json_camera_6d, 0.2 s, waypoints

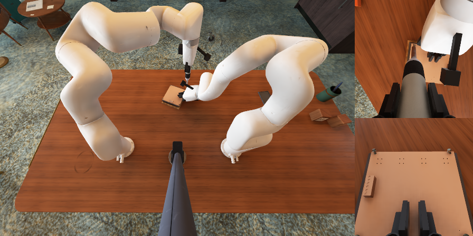R 30 -160 876, -71 -2 71, 40 -83 38, 10. L 62 -292 717, 1 42 91, -27 87 -41, 31. Camera 786, 0 -42 -91
{"right": {"position": [0.030, -0.160, 0.876], "rotation": [-0.583, -0.556, -0.593, 0.404, -0.831, 0.382], "gripper": 0.010}, "left": {"position": [0.062, -0.292, 0.717], "rotation": [0.963, 0.241, -0.118, -0.268, 0.873, -0.406], "gripper": 0.031}}

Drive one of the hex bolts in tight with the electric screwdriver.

{"right": {"position": [0.030, -0.156, 0.879], "rotation": [-0.587, -0.559, -0.586, 0.404, -0.829, 0.386], "gripper": 0.010}, "left": {"position": [0.062, -0.293, 0.716], "rotation": [0.963, 0.241, -0.118, -0.268, 0.874, -0.406], "gripper": 0.000}}
